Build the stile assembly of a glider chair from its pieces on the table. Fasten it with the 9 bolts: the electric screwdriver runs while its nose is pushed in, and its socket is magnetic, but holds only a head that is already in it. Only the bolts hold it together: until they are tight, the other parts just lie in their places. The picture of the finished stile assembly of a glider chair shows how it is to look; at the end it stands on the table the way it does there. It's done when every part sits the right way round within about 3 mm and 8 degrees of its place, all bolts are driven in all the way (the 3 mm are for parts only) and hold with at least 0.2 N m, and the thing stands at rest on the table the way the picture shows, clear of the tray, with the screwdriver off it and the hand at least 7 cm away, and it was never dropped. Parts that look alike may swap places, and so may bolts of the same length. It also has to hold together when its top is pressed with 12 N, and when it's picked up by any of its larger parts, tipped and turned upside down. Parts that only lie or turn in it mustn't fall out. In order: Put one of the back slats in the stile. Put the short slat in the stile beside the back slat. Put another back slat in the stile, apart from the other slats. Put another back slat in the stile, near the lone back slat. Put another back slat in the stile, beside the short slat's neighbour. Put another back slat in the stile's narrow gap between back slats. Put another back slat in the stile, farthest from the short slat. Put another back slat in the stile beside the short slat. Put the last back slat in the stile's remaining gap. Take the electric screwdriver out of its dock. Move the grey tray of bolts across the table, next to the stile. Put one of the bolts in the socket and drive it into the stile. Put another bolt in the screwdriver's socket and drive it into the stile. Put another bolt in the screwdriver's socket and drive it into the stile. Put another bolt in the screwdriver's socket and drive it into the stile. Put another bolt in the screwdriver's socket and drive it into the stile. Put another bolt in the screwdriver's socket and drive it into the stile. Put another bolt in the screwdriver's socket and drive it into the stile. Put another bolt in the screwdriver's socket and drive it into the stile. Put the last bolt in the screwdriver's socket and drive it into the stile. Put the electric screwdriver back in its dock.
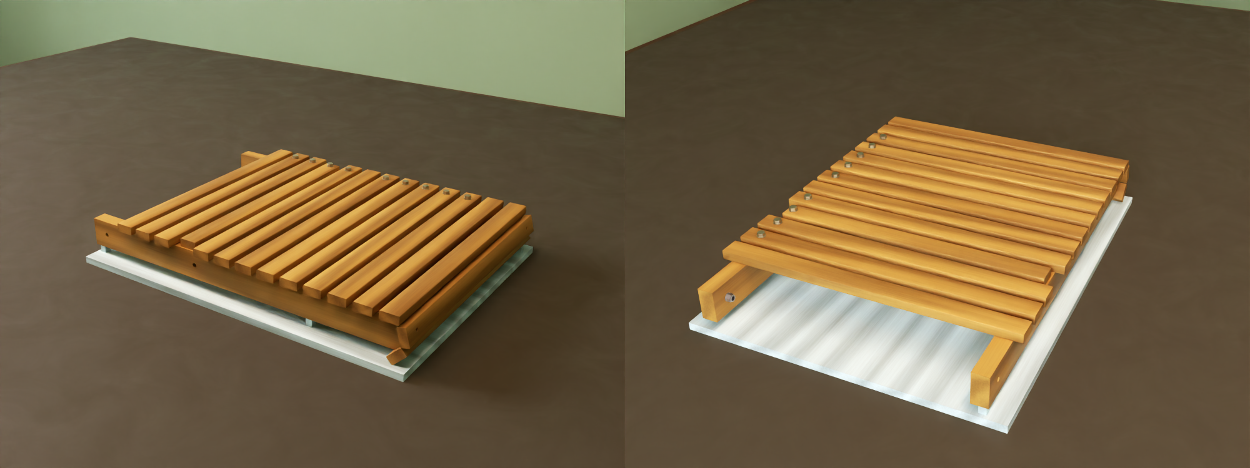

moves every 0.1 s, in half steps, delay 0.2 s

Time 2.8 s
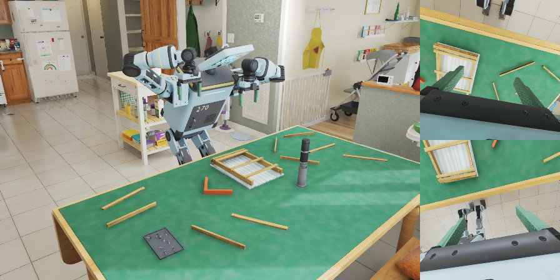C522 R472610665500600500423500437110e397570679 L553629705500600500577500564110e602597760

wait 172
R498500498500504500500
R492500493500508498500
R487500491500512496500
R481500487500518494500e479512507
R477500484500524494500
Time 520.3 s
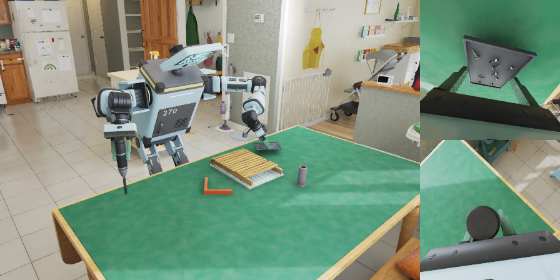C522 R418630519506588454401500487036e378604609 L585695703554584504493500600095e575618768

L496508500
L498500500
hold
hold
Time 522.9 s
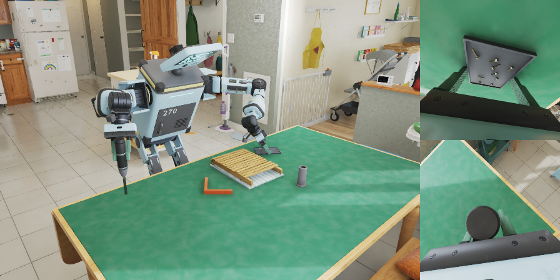C522 R418630519506588454401500487036e378604609 L585700703555584504493500600098e575620767

hold
R502496504
R507496515500498500500 L498500502
R514498529500494500500 L498498502
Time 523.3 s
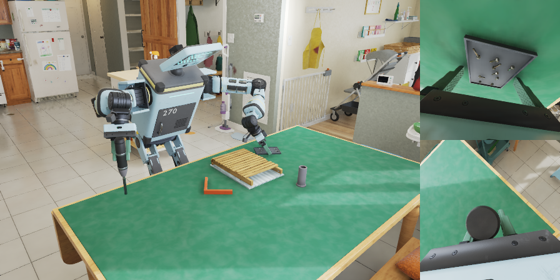C522 R418630519507588454401500487036e378604609 L585700703555584504493500600109e575620767

R527498548502488500500 L500496502
R539498565502486500500 L500494502
R550498578502482500500 L500492500
R556500586504480500500 L500490500
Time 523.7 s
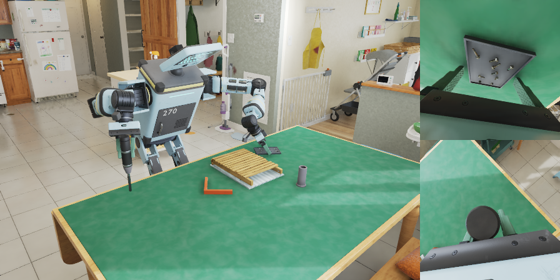C522 R422630527509589455402500481036e374605610 L585700703554584504493500600109e575620767

R558500590504480500500 L500486500
R556500588502480500500 L502482502
R556500590502480500500 L502476502
R554500588502480500500 L500474502
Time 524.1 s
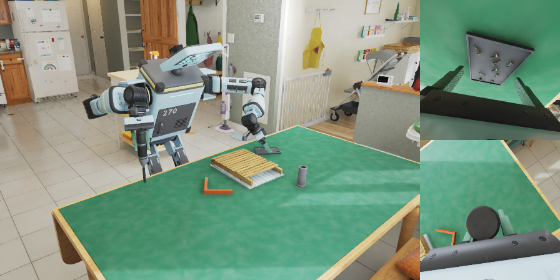C522 R435630548516589458406500465036e367607612 L585697703555584504493500600109e575619768

R554502588502480500500 L498472500500500502500
R556504588502478498500e502496500 L496474500500500506500
R556502586502478498500 L496476500499500508500
R556500586500480498500 L498476500499500510500
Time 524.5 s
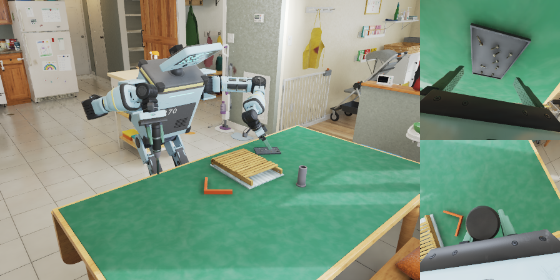C522 R447631567522590462412501452036e366607612 L584691703553585504493500600109e575616770

R554506590500480500500 L498478502501500514500
R554498590500480500500 L498476500499500516500
R552496588500480500500e529490492 L494482500499500518500
R556496588500480498500 L494486500498500522500
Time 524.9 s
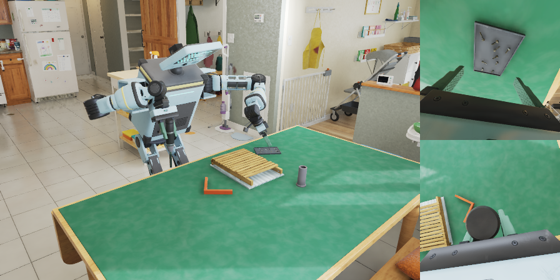C522 R458632585528590465421501439036e370607611 L584686703544589503493500600109e575613773

R554496588500480498500 L494490500498500524500
R554498588498480498500 L492492499498500526500
R552500586498480498500e547490493 L492492499498500526500
R554502586498480498500 L492494497498500526500
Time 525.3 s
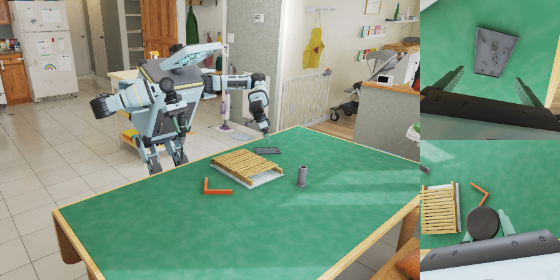C522 R470632605534589469431501428036e379605609 L582684703528596502493500600109e575612776

R556504586498480498500 L494494498498500524500
R554508588498480498500 L494498500500500522500
R554498588498480496500e566488501 L496494498499500518500
R552496588498480496500 L494494500499500514500
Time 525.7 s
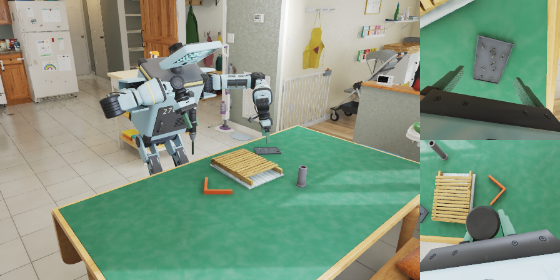C522 R480633621538588473441501419036e388604608 L581683702512599501493500600109e574612777

R550498582498482498500 L496496502499500512500
R543500569498486498500 L498498500499500508500
R529498548498490498500 L498498498500500506500
R514498527498494498500e520490505 L498498498500500504500
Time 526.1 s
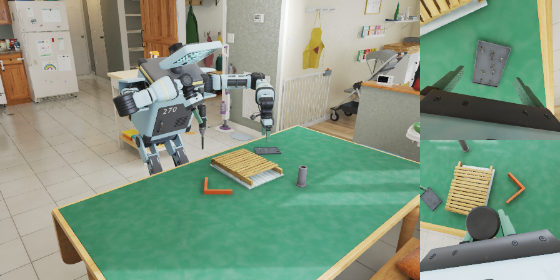C522 R492633641544587477453501412036e407602609 L580682702502600500493500600109e574612777

R503498510500496498500 L498500500e502508500
Re498496500
R498502500
hold
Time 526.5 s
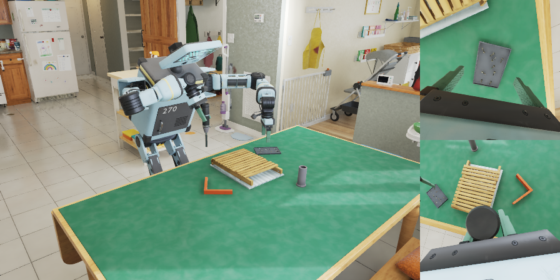C522 R494634644545587479456501410036e410601610 L580682702500600500493500600109e574611777

hold
hold
hold
hold
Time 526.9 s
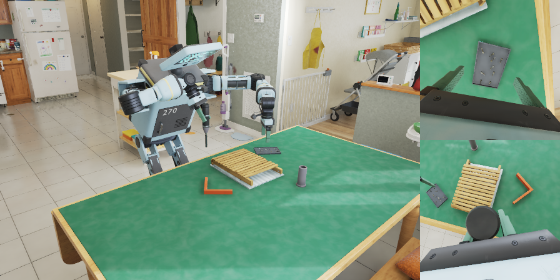C522 R494633644546586479456501410036e409601610 L580682702500600500493500600109e574613778

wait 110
L500500500500500500495
L502504502
L506510506500502500485
L511520511500504500500
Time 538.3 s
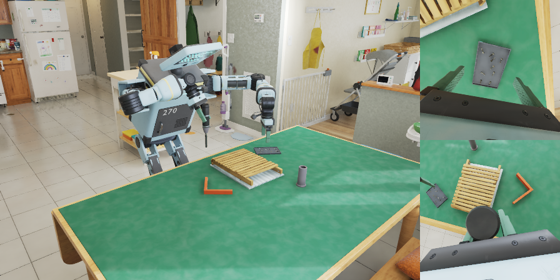C522 R494634644546586479456501410036e409601610 L580682702500600500493500600104e574613778

L517532511500506500480
L521542512500508500500
L523544514500510500480
L525544516500510500500
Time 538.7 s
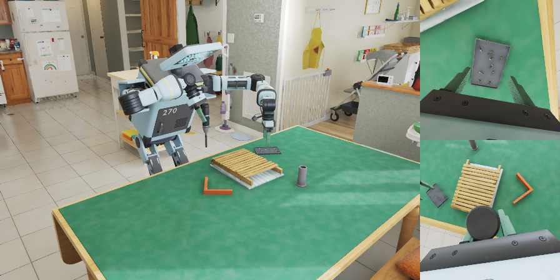C522 R494633644546586479456501410036e409601610 L582686704500600500496500600075e574615779

L523540512500510500493e500506500
L517530509
L512516505498504498500
L506508504
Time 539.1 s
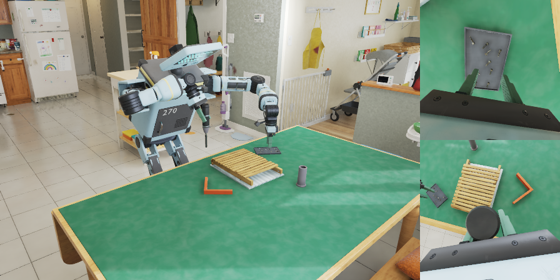C522 R494634644546586479456501410036e409601610 L587695707499600501503499600050e574618779

hold
hold
hold
hold
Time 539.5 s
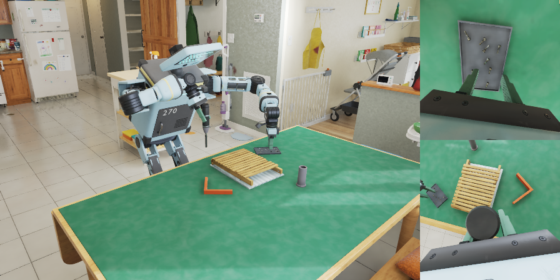C522 R494634644546586479456501410036e409601610 L589698708500600500505500600050e574618779

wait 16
L500500500500500500460
L500502500500500500460
L500502498502500500465
L500504498
hold
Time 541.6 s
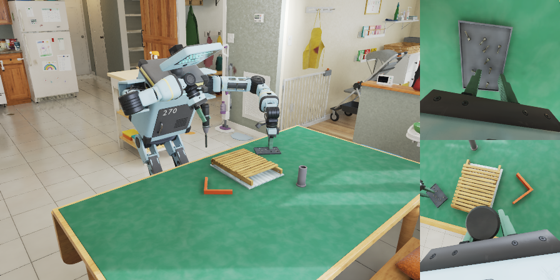C522 R494633644546586479456501410036e409601610 L589698707500600500505500600023e574618779

L502504502
L502504502
L502504500
L500504500
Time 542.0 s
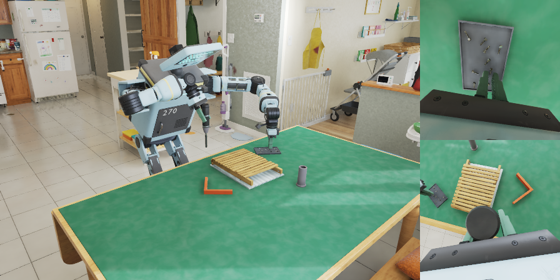C522 R494633644546586479456501410036e409601610 L589699707500600501505499600009e574619778

L500506500
L500506500
L500504500
L500504502
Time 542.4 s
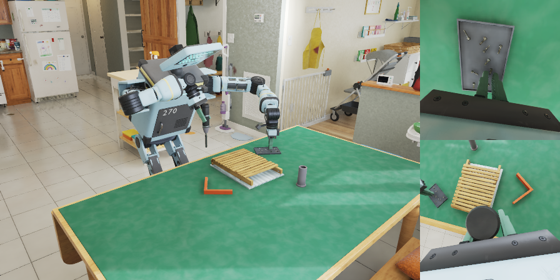C522 R494634644546586479456501410036e409601610 L589700707500600501505499600009e574619778

L500506502
L498506500
L498504500
L500504500
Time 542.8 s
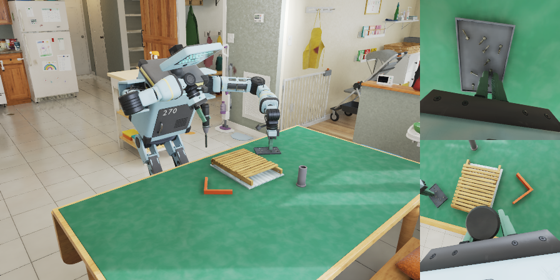C522 R494633644546586479456501410036e409601610 L589701707500600501505499600009e574619778

L500504500
L500500500
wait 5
L500500500500500500491
hold
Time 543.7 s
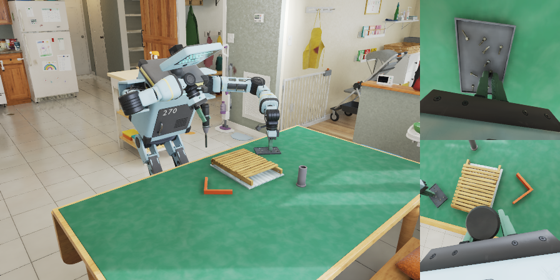C522 R494634644546586479456501410036e409601610 L589701707500600501505499600009e574620778

hold
hold
hold
hold
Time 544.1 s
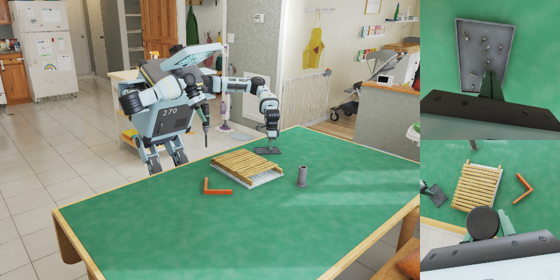C522 R494633644546586479456501410036e409601610 L589701707500600501505499600002e574620778

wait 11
L500498502
L502492502
L502480500
L498468498498500502500
L491458491498498504500
L480450478495496508500
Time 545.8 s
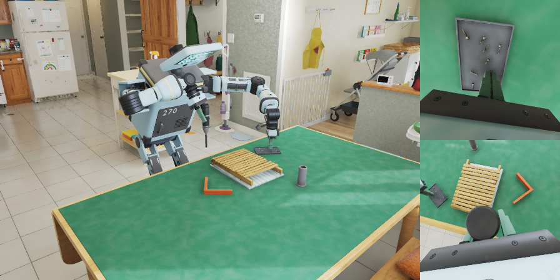C522 R494634644546586479456501410036e409601610 L589698707500600500505500600002e574618779

L467444461491492513500
L452446446489490519500
R500496496 L441448436486488523500
R503494492 L437450431484486527500e502490474
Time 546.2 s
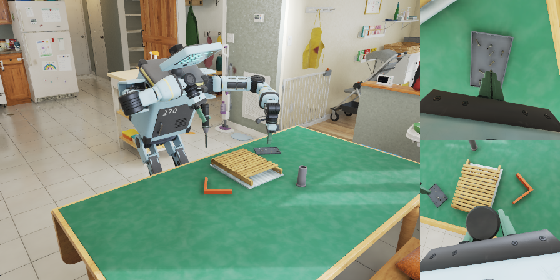C522 R494633644546586479456501410036e409601610 L585689703495600496502504600002e574616779

R505492490 L437448431484486527500
R507490486 L437448431486486527500
R509488481 L437454431486486529500
R512484475 L435460429486486531500
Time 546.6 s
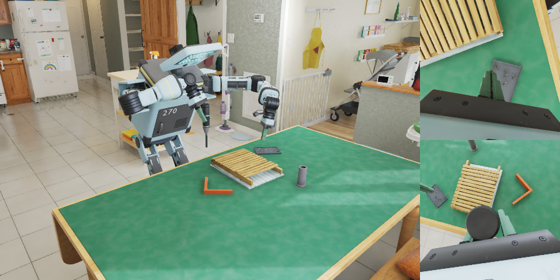C522 R495633643546586479456501410036e409601610 L570676687476595483489515598002e575614771

R514482473 L435466427486486531500
R514480469 L431472423486486533500e497508460
R514478467 L429478423488486533500
R515476465 L429480423488486533500
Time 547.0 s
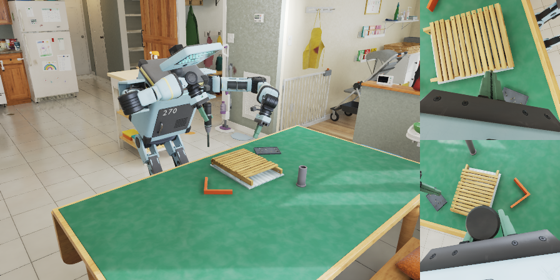C522 R498630638546586479456501410036e409601610 L558669673460587471476520595002e575616765

R516478467 L429482423487486535500
R517476465498500500500 L429484423487486537500
R517476465 L429492423489488535500
R517476465 L431500423489490535500e482540447
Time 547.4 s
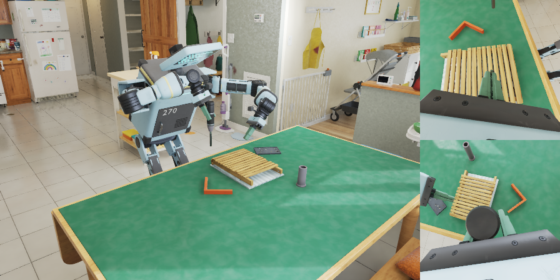C522 R501625629546586479456501410036e409599610 L541664654441569458460520589002e573622753

R517478465 L431508425489492535500
R514480467 L433518429491492535500
R512482471 L433522431491492535500
R510484475 L433526431491492535500
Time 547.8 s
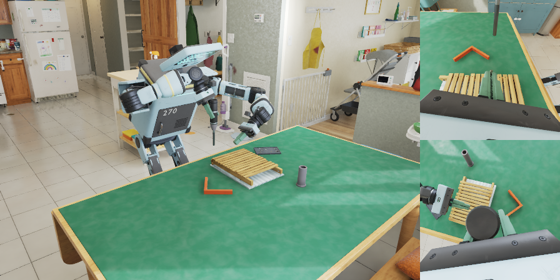C522 R505621622545586478456500410036e411598611 L526664637429548449449514585002e568633740

R510486479 L439526431494494534500
R507488484 L446522438494494530500
R505492488 L456516449494496526500
R505492492 L470510466497498518500
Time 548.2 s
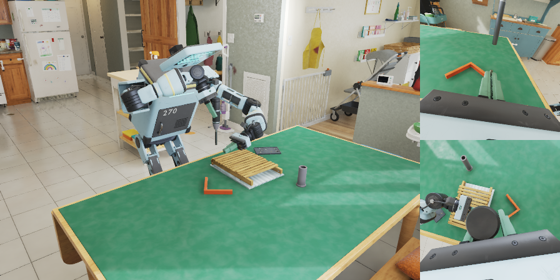C522 R507619617545586478456500410036e412598611 L514669624422528444443506582002e559644731

R502494496 L483506483497498510500
L492504493
hold
hold
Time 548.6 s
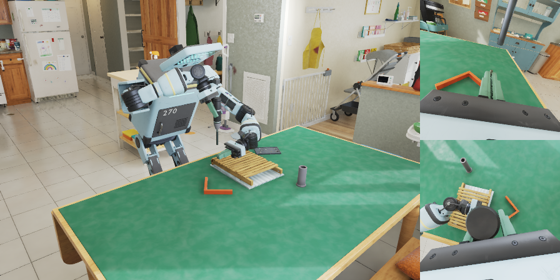C522 R508618615545586478456500410036e413597612 L507672615420515442441500581002e550652724

hold
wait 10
R500502502
R500512502
R502526500
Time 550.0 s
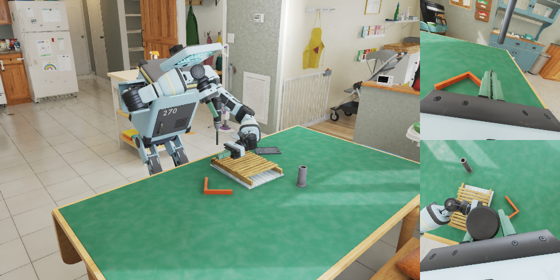C522 R508618615546586478456500410036e413597611 L507672615420515441441500581002e550652724

R502538498
R500540500
R500534500
R500522502
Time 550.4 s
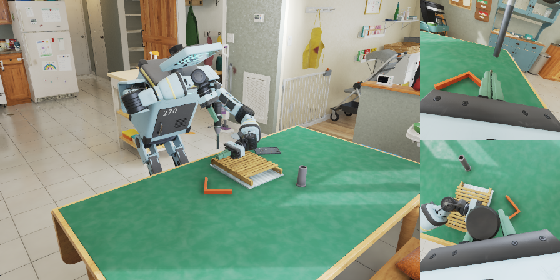C522 R509625615546586478456500410036e412601611 L507672615420515441441500581002e550652724

R500510502
R498502500
R498500500 L500498500
hold
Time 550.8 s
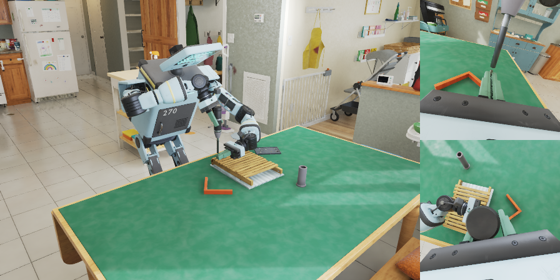C522 R509629615545586478456500410036e412603610 L507672615420515441441500581002e550652724

hold
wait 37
R500500500
R498502500
R496504498
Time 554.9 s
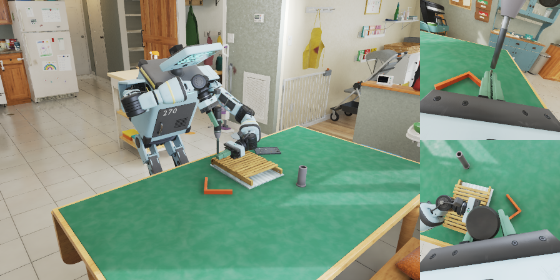C522 R509629615545586478456500410036e412603610 L507672615420515441441500581002e550652724

hold
hold
R498498502
R500498502
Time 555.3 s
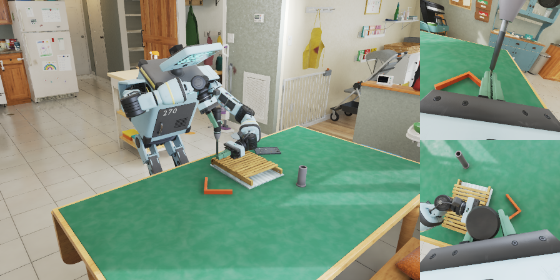C522 R508630614545586478456500410036e411604610 L507672615420515441441500581002e550652724

R502498502
hold
R502500502
R504498502
R504498502
hold
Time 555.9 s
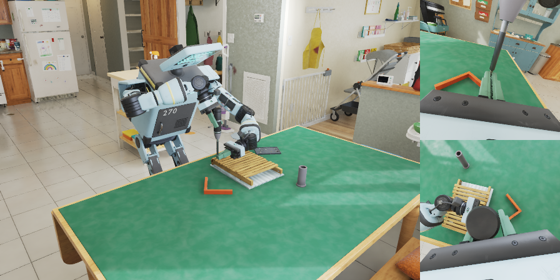C522 R509630615545586478456500410036e412604610 L507672615420515441441500581002e550652724

R498500500
hold
R496498498
R496496498
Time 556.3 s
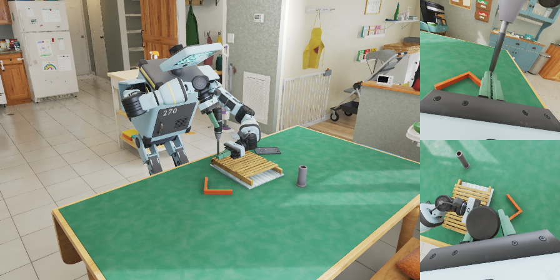C522 R509631615545586478456500410036e412604610 L507672615420515441441500581002e550652724

R496498500
hold
R498498502
R498498504
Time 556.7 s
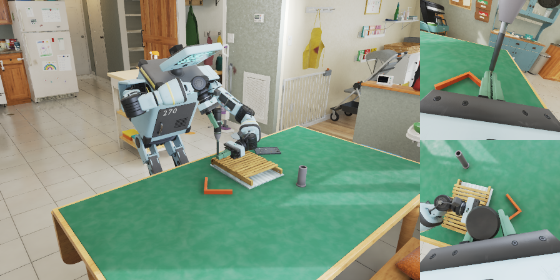C522 R509631614545586478456500410036e411604610 L507672615420515441441500581002e550652724

R500498504
R502500502
R504500502
hold
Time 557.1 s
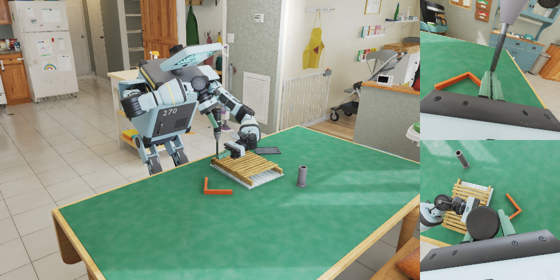C522 R509631615545586478456500410036e411604610 L507672615420515441441500581002e550652724

R500498500
R498498498
hold
hold
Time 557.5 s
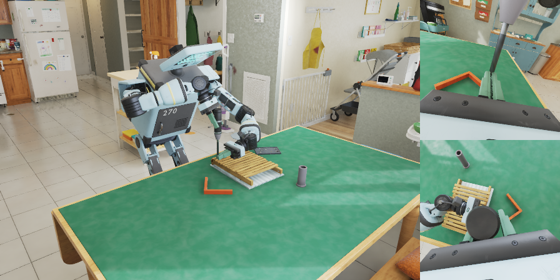C522 R509631615545586478456500410036e412604610 L507672615420515441441500581002e550652724

hold
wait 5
Re510532499
hold
hold
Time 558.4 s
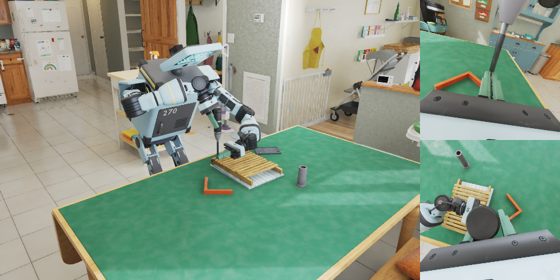C522 R509631615545586478456500410036e412604610 L507672615420515441441500581002e550652724

hold
hold
hold
hold
hold
